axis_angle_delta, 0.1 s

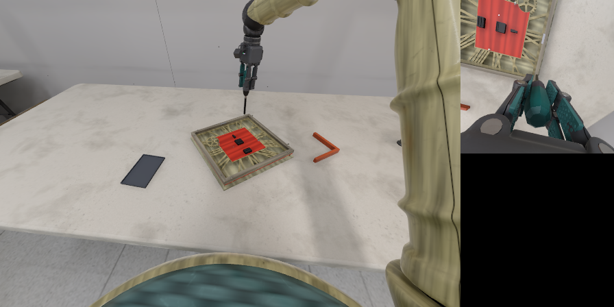R 873 18 957, -4 5 -100, 84 55 0, 27. Base. Head 6 44. Camera 131 9 1259, 71 8 -70, 11 -99 0

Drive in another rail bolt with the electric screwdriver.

position: -0.1 0.1 -0.5; rotation: -0.14 0.99 0.08 0.2; gripper: 0.1
base: 0.0 0.0 0.0
